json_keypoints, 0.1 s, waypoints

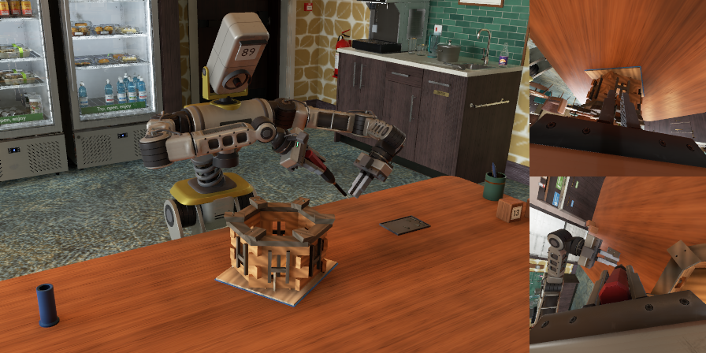R 457 85 302, 19 80 -57, 56 -57 -61, 30. L 444 235 184, -3 -65 -76, 100 -1 -3, 12. Base. Camera 1688 -857 827, -80 49 -34, 52 85 1
{"right": {"points": [434.0, -11.3, 369.9, 443.2, 98.7, 316.8, 470.9, 70.6, 286.6]}, "left": {"points": [447.0, 312.3, 275.6, 459.4, 234.6, 183.5, 427.8, 234.8, 184.5]}, "base": [0.0, 0.0, 0.000]}

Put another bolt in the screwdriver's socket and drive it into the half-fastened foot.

{"right": {"points": [437.0, -28.4, 383.0, 454.6, 73.5, 321.3, 465.6, 62.2, 309.0]}, "left": {"points": [447.1, 334.6, 278.7, 459.0, 261.1, 183.3, 427.7, 264.9, 181.6]}, "base": [0.0, -0.1, 0.000]}
